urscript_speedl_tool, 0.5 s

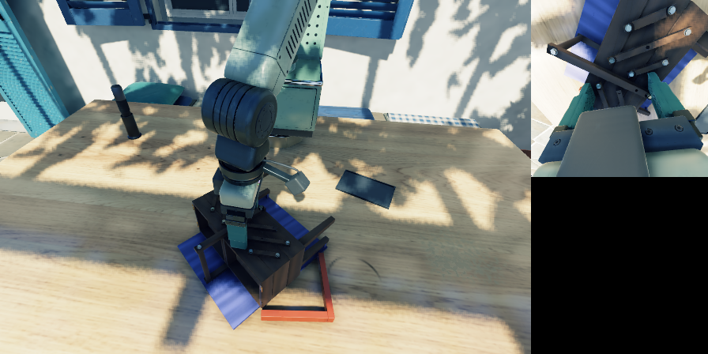R -34 372 297, -2 100 3, 18 -2 98, 83. Camera 502, 1 66 75, 100 -1 0

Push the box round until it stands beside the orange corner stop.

speedl(in_tool([-0.001, 0.000, 0.000, 0.00, 0.01, 0.00]), a=5)
rq_move(59)
